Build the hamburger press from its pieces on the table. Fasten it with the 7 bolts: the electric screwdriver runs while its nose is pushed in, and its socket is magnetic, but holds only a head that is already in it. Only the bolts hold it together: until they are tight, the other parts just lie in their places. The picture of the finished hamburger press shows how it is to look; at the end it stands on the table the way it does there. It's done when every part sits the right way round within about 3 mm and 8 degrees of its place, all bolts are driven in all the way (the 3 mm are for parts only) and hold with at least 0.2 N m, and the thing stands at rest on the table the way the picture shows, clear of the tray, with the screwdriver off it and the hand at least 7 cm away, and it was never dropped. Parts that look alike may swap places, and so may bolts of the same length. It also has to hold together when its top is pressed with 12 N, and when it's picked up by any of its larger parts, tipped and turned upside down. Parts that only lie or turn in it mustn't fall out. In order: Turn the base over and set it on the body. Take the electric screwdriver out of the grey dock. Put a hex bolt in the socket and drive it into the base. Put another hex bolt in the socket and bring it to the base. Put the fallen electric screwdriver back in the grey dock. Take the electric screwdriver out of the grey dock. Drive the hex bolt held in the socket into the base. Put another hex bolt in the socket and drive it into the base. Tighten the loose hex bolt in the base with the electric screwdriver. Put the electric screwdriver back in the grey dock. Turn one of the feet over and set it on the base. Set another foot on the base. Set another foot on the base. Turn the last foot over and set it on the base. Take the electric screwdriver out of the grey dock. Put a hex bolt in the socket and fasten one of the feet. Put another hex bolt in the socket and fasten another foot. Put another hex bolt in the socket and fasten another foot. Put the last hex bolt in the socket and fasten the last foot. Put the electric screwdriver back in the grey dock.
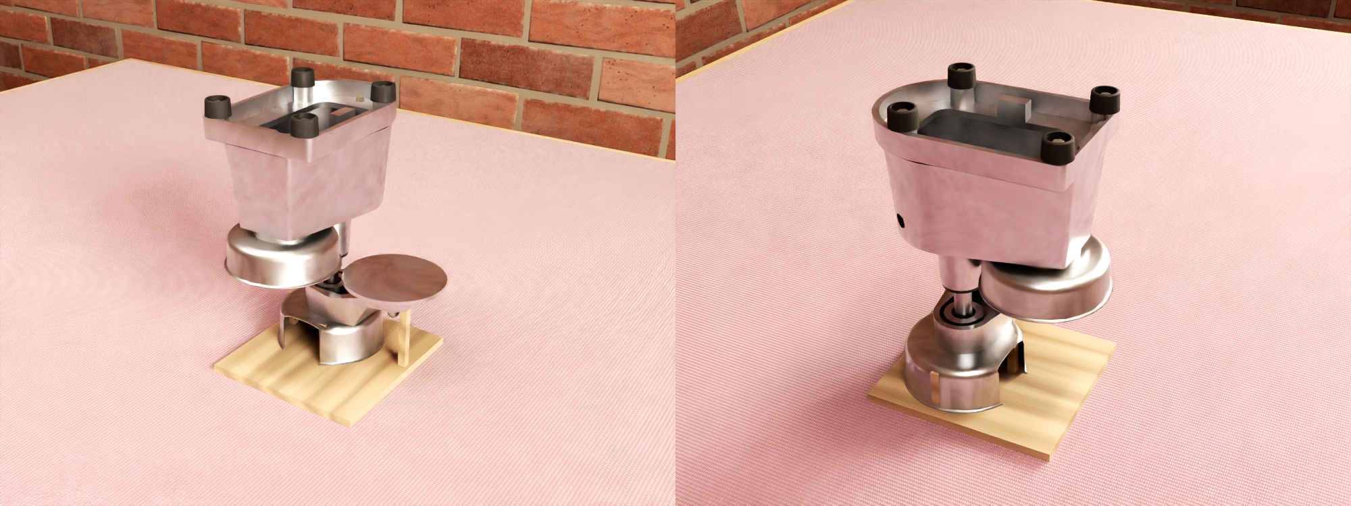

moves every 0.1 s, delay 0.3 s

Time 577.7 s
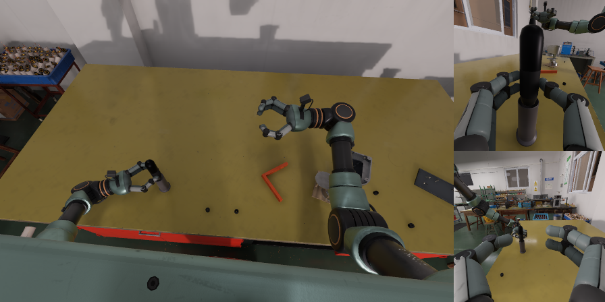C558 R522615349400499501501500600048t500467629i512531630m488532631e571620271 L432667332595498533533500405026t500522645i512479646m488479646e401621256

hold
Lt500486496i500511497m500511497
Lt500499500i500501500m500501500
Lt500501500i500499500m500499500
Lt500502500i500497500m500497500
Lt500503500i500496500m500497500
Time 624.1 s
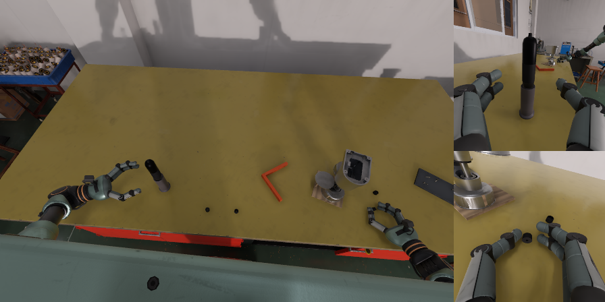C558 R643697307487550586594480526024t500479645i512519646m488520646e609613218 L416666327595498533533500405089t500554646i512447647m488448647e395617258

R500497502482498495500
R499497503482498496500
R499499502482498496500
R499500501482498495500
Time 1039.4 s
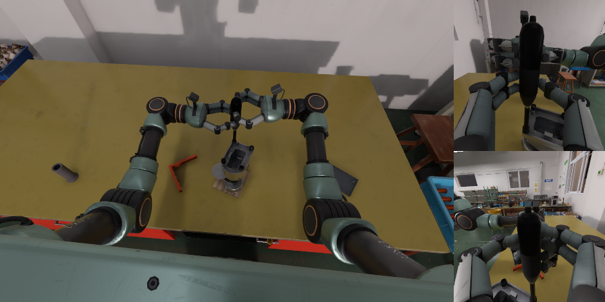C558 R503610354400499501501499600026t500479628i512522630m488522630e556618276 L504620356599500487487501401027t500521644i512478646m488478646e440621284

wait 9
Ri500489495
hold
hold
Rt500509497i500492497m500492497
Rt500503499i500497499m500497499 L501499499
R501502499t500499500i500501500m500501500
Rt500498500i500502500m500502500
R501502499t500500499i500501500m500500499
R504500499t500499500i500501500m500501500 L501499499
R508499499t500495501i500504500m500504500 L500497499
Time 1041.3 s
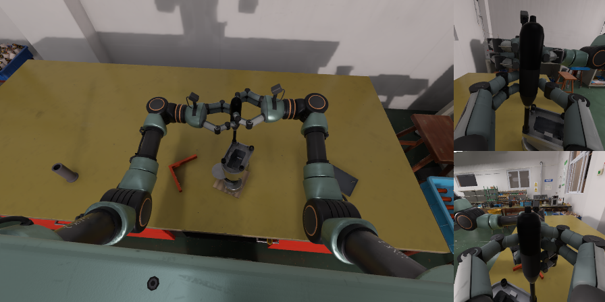C558 R503611354400499501501499600029t500477629i512523630m488523630e557618276 L504620356599500487487501401027t500521644i512478646m488478646e440621284

R515499499t500489502i500508501m500510502 L500493498
R519500498i500507500m500511501 L499489498i500517494
R520499498t500495500i500505500m500507500 L500486499
R517499497i500502500m500501500 L500487499
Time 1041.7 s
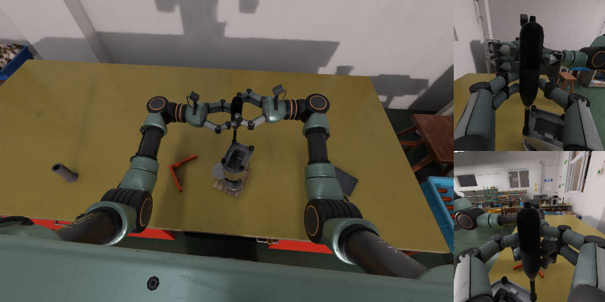C558 R506611354400499501501500600038t500472630i512527630m488527630e559618275 L504619356599501487487500401027t500521644i512478646m488478646e440621284

R512499498 L501490498
R507499499m500498500 L501493498
R504499499 L500496499
hold
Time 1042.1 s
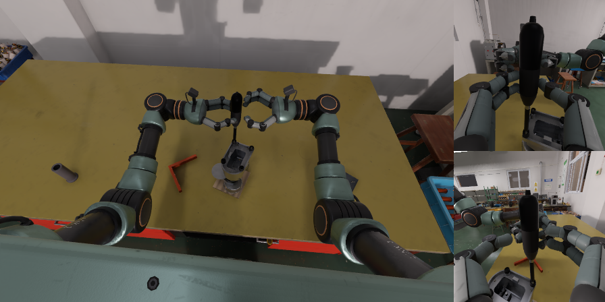C558 R513611354400499501501500600049t500467630i512532630m488534631e564618275 L504615356599501487487501401027t500521644i512478646m488478646e440621284

hold
hold
hold
B500497500
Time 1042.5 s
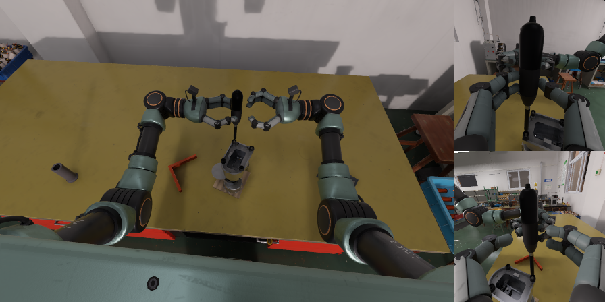C558 R514611354400499501501500600048t500467630i512532630m488532631e565618275 L504614356599501487487501401027t500521644i512478646m488478646e440620284

B500485500
B500471500
B500462500
R509499498 B500466500
B500480499
hold
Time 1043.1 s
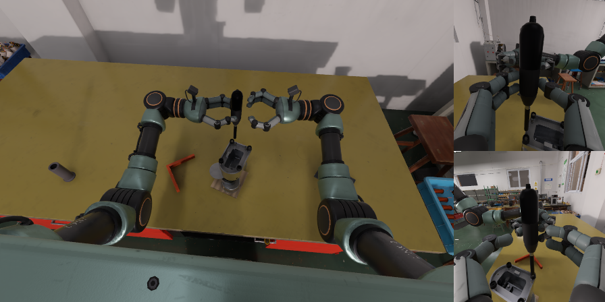C558 R515611354400500501501500600048t500467630i512532630m488532631e570618274 L505614356599500487487500401027t500521644i512478646m488478646e445620283

hold
hold
hold
hold
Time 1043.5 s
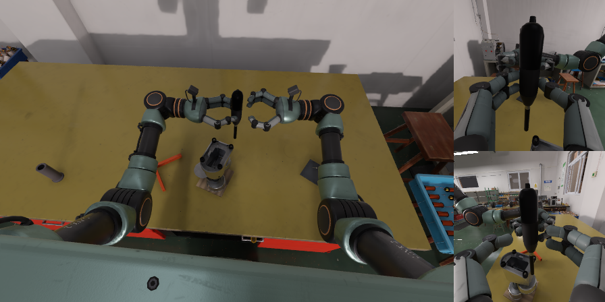C558 R513612354400499501501500600048t500467630i512532630m488532631e561618275 L503614356599501487487501401027t500521644i512478646m488478646e436620284

hold
hold
Lm500519493
hold
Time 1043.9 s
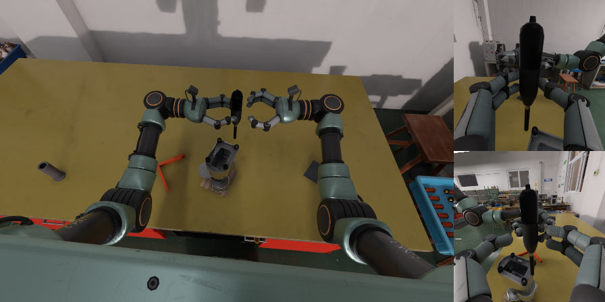C558 R514611354400499501501500600048t500467630i512532630m488532631e565618275 L504614356599500487487501401027t500521644i512478646m488478646e440620284

hold
hold
hold
hold
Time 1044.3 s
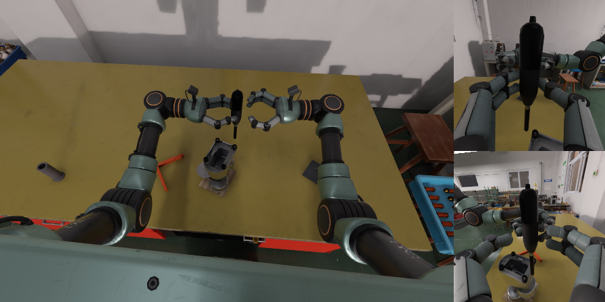C558 R514611354400499501501500600048t500467630i512532630m488532631e565618275 L504614356599500487487501401027t500521644i512478646m488478646e440620284

hold
hold
hold
hold
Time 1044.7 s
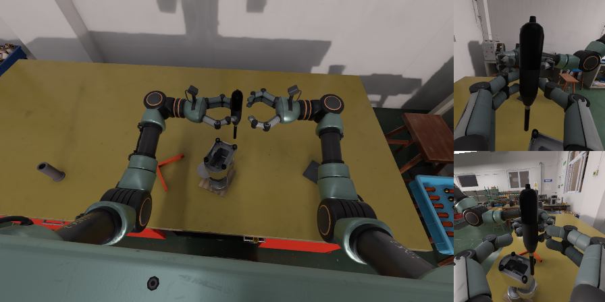C558 R514611354400499501501500600048t500467630i512532630m488532631e564618275 L504614356599501487487501401027t500521644i512478646m488478646e440620284

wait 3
Rt500501500i500498500m500498500
R501501499501500499500i500499500 L500497496
R502503500503501498500t500505499i500496499m500495499 L500495493
R503507502505501496500t500509497i500492498m500492498 L500495484
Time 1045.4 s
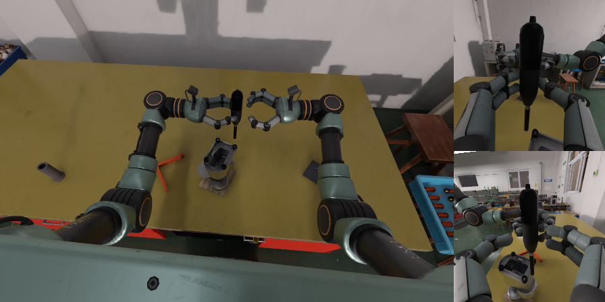C558 R514611354400499501501500600048t500467630i512532630m488532631e565618275 L504614356599501487487501401027t500521644i512478646m488478646e440620284

R503512504508502495500t500515494i500487496m500488496 L500495475
R505519506511502492500t500512496m500490497 L500496462500499500500
R507526508515502489500t500510497i500491497m500491497 L499496453
R510532510518502485500t500505500i500495500m500494499 L499499447
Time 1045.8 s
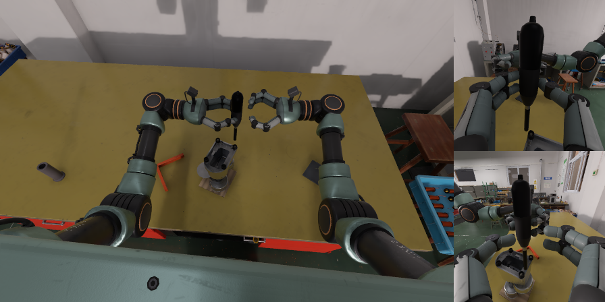C558 R515615355400504503502493600032t500476627i512524629m488524629e565617275 L504613350599501487487501401027t500521644i512478646m488478646e439623278

R513537510521501483500t500506499i500494499m500493499 L499501446500500499500
R516539510521499482500t500506499i500493499m500493499 L499500448500499499500
R519539509522497480500t500507498i500492499m500493499 L498498449
R521538507522496479500t500507498i500493499m500493499 L499499451500500500500
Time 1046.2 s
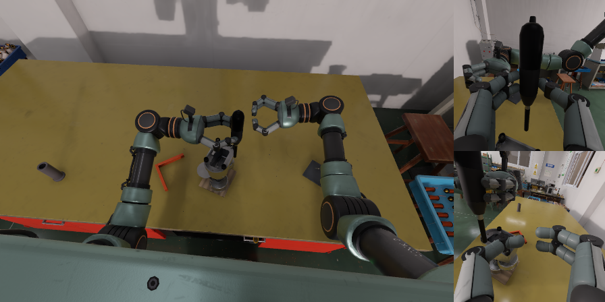C558 R520631361403524509499465594011t500487625i512514626m488514626e567616277 L503613328599501489489500401027t500521644i512478646m488478646e438630259

R522537504521494479500t500506499i500494500m500494500 L500503456500500500500
R525538502521492479500t500505500i500495500m500495500 L500508465
R528538501520489479500t500493506i500505505m500505505 L500514476
R530537499519487479500t500492506 L500520488
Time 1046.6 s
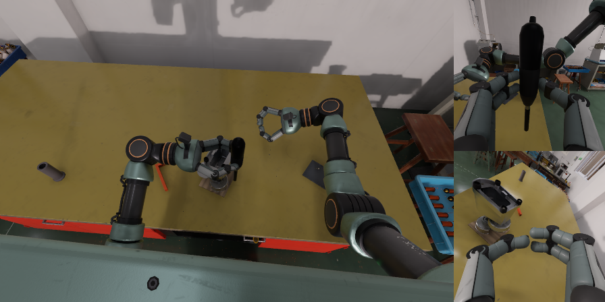C558 R528646364412545513483444581000t500494623i512507626m488507626e569615278 L503613311600501491491500400027t500521644i512478646m488478646e436632239

R532535500518486478500 L500524496
R534533499517484478500t500497502 L500524499
R534530498515483478500 L500521498
R535529497514481478500 L500516498
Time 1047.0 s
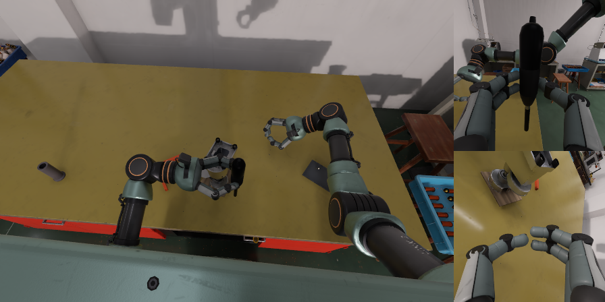C558 R541663365426566514452434558006t500488629i512511630m488511630e571615278 L503621305600501490490500400027t500521644i512478646m488478646e436631232

R535527495513479479500 L500509498
R537525494511477479500 L500504499
R538523493509477479500 L500501499
R540521493508475480500
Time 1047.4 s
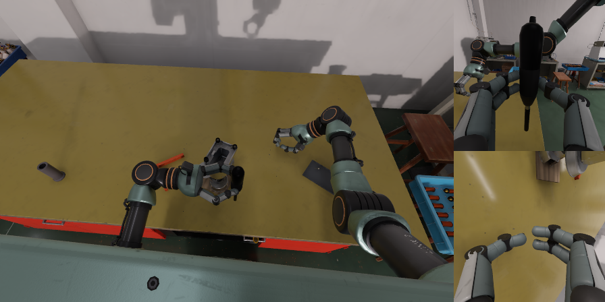C558 R557676364446583512421445528008t500487629i512512630m488512630e573613279 L503628304600500490490500400027t500521644i512478646m488478646e437631231

R541521492507474480500
R542518490505473480500
R543516488503471480500
R539511489501472482500
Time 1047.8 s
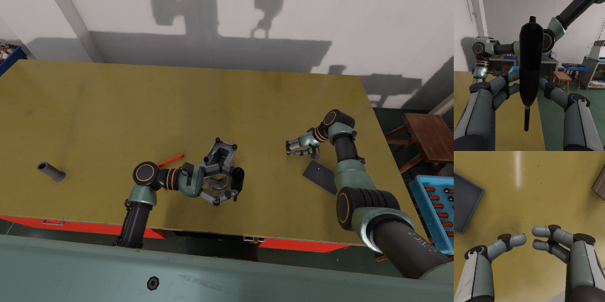C558 R574686361468594507405469492008t500487629i512512630m488512630e575612280 L503629304600501490490500400027t500521644i512478646m488478646e437631231

R534509490500476484500
R527506491499481488500 L499499499
R518504493499487492500
R510500497500493495500
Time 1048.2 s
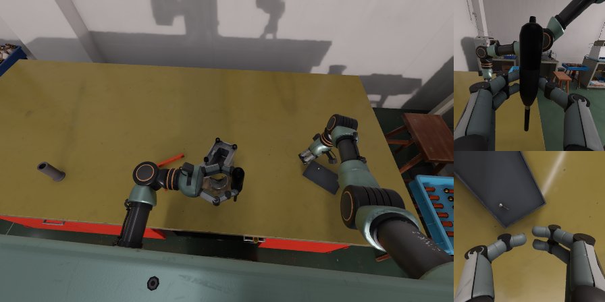C558 R591692357492600502411493454008t500487629i512512630m488512630e577611281 L503629304600501490490500400027t500521644i512478646m488478646e437631231

hold
hold
R499499499
hold
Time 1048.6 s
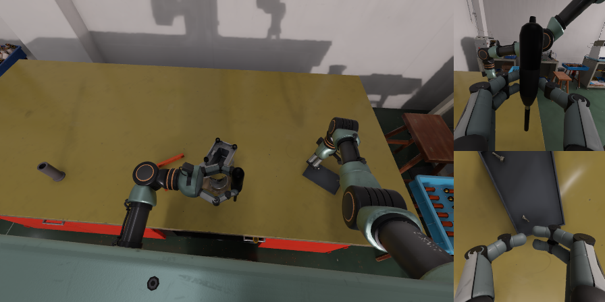C558 R597693356500600500417500444008t500487629i512512630m488512630e577611280 L503629304600501490490500400027t500521644i512478646m488478646e437631231

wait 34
R500501498500498500500
R500504497500496500500t500501500i500499500m500499500
R501508496500492500500t500502499
R502512495500489500500t500504498i500497499m500497499
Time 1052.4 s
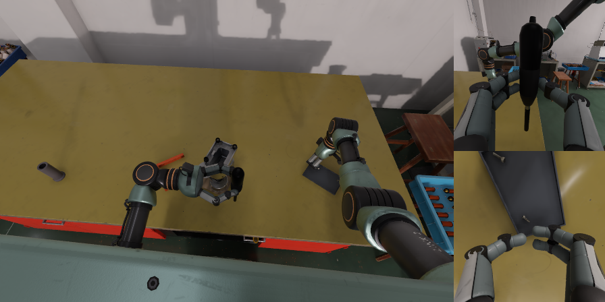C558 R597694356500600500418500443008t500487629i512512630m488512630e577611280 L503629304600501490490500400027t500521644i512478646m488478646e437631231

R503514495500488500500t500505497i500497498m500497498
R502514496500491500500t500504498m500497498
R500510498500495500500t500498502i500500501m500500501
R499506498t500497503
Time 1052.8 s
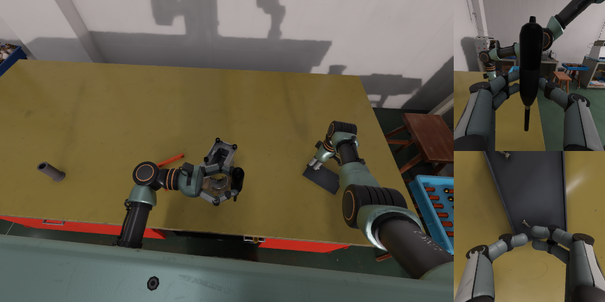C558 R597699354500600500426499432002t500490628i512510630m488510630e577610281 L503629304600501490490500400027t500521644i512478646m488478646e437631231

R499502498 Lt500480493
hold
hold
Lt500480492
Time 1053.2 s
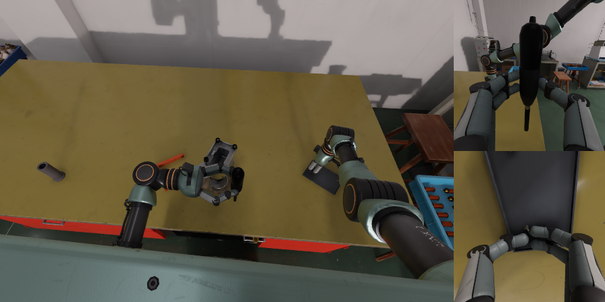C558 R598702354500600499429499429003t500489629i512510630m488510630e577608284 L503629304600501490490500400027t500522644i512478646m488478646e437631231

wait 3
R499500499
hold
R499501498t500504500i500496500m500496500
Rt500505500i500495500m500495500 Lt500479491
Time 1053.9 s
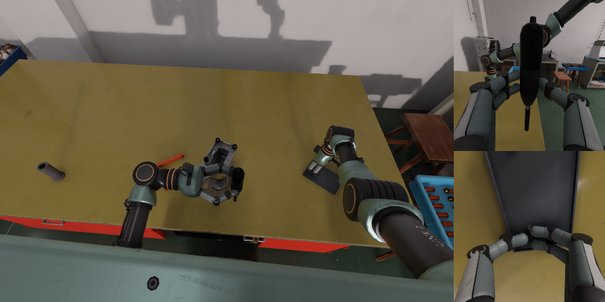C558 R598702354500600499429499429004t500489629i512510631m488510631e577608284 L503629304600501490490500400027t500522645i512478646m488479646e437631231

R500500498
Rt500500499i500499500m500499500
R500500498t500502499i500498499m500498499
Rt500504497i500497498m500497498
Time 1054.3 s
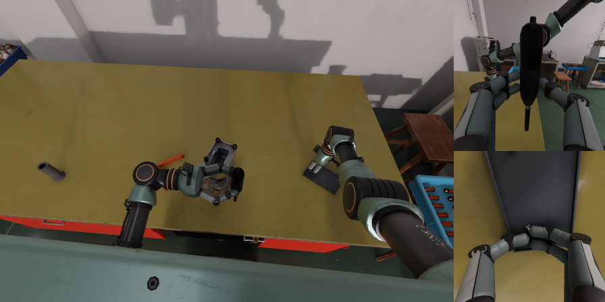C558 R598702354500600500429500429000t500493629i512506630m488506630e578608284 L503629305600501490490500400027t500522645i512478646m488478646e437631231

hold
Rt500502499i500499499m500499499
Ri500499500m500499500
hold
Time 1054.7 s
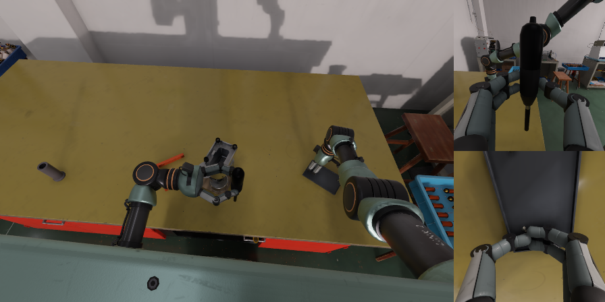C558 R598702354500600500429499429000t500495628i512504629m488504629e577608284 L503629304600501490490500400027t500522645i512478646m488478646e437631231

hold
hold
hold
hold
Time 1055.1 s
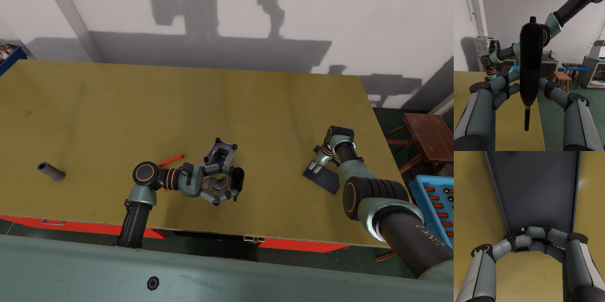C558 R598702354500600500429499429000t500495628i512504629m488504629e577608284 L503629304600501490490500400027t500522645i512478646m488478646e437631231

hold
R500497498
R500494498
R500490499
R500487500
R500488499
R499491499
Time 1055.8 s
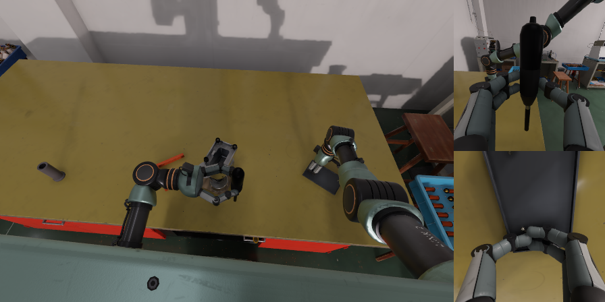C558 R597701354500600499429499429000t500495628i512504629m488504630e577609282 L503629304600501490490500400027t500522645i512478646m488478646e437631231

R499494499
hold
hold
hold
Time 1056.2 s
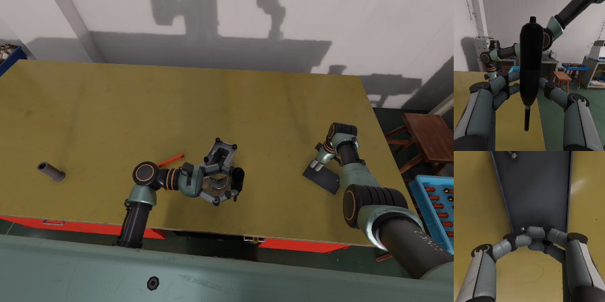C558 R598698354500600500429499429000t500495628i512504629m488504630e578611280 L503629304600501490490500400027t500522645i512478646m488478646e437631231

hold
hold
hold
Li500516495
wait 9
B500503500
B500513500
B500525500
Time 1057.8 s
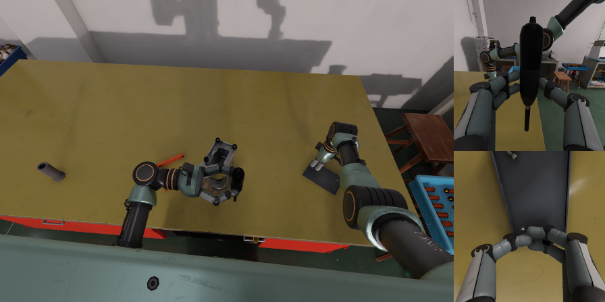C558 R597697354500600499429499429000t500495628i512504630m488504630e578611280 L503629304600501490490500400027t500522645i512478646m488478646e437631231

B499528499
B499519500
hold
hold
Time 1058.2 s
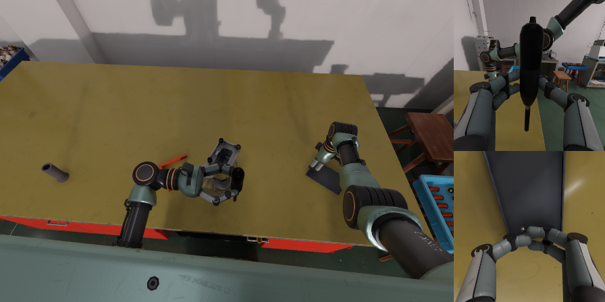C558 R597698354499600499429499429000t500495628i512504630m488504630e576611280 L502629304600501490490500400027t500522645i512478646m488478646e435631231

hold
hold
hold
hold
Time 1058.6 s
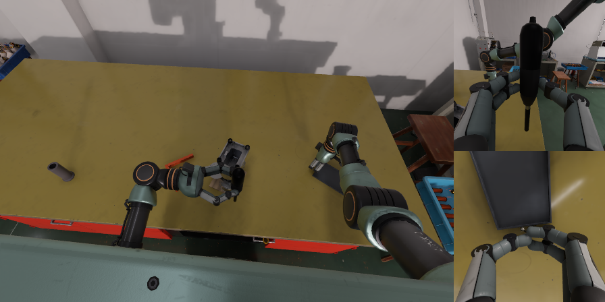C558 R598698354499600499429499429000t500495628i512504630m488504630e577611281 L503629304600501490490500400027t500522645i512478646m488478646e436631231

hold
hold
hold
hold
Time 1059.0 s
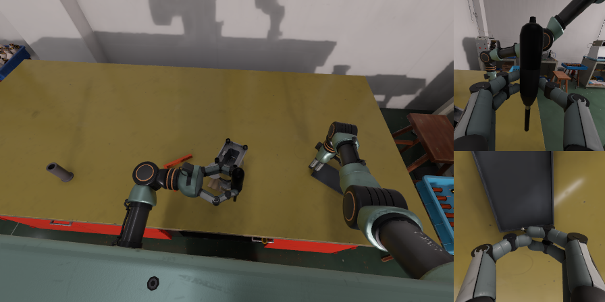C558 R598697354500600499429499429000t500495628i512504630m488504630e578611280 L503629304600501490490500400027t500522645i512478646m488478646e438631231

hold
hold
hold
hold
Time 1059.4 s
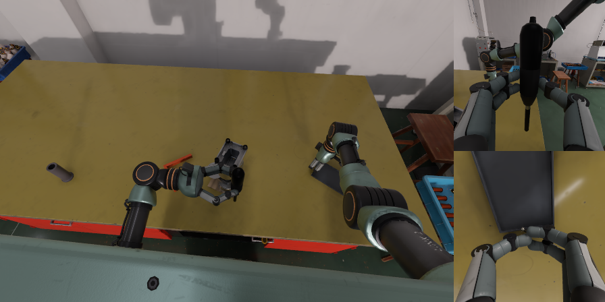C558 R597697354499600499429499429000t500495628i512504630m488504630e577611280 L503629304600501490490500400027t500522645i512478646m488478646e436631231

Lt500479491
hold
hold
R497498498500501501500
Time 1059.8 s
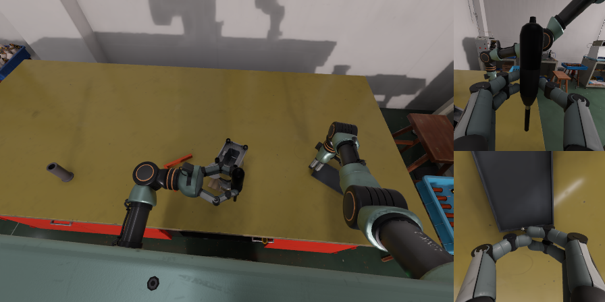C558 R597697354500600499429499429000t500495628i512504630m488504630e578611280 L503629304600501490490500400027t500522645i512478646m488478646e437631231

R492498496500505502500
R485498493500511505500 L499499498
R475499490500518509500
R466499487500525512500
R458499483499530514500
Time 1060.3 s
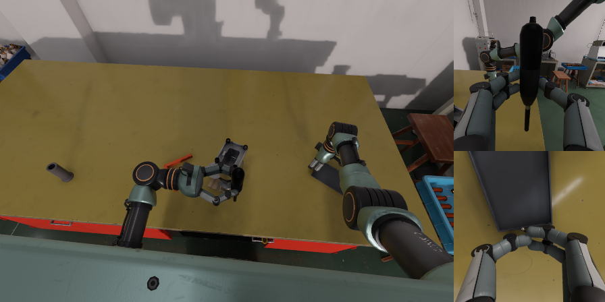C558 R595697353497600499426498433000t500495628i512504630m488504630e577613278 L503629304600501490490500400027t500522645i512478646m488478646e437631231

R454498480497534516500
R454498478494535518500 L500498499
R455498478492536519500
R455498478491536520500
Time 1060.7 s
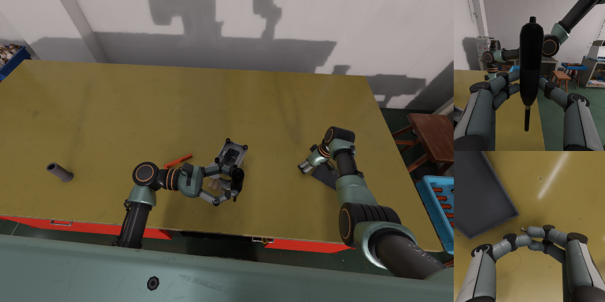C558 R578697347478597503407480470000t500495628i512504630m488504630e574621268 L503629304600501490490500400027t500522645i512478646m488478646e437631231

R455497477489536520500
R458495477486534520500 L499499499
R459493477484533521500
R461492476483533522500
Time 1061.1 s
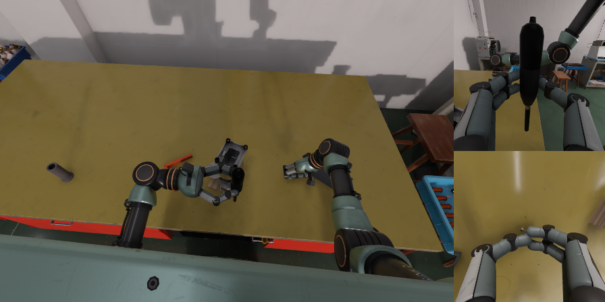C558 R561697339458590508411457515000t500495628i512504630m488504630e571627255 L503629304600501490490500400027t500522645i512478646m488478646e437631231

R462491475482532522500
R464490475480531522500
R466489478478529523500
R468489478477528523500
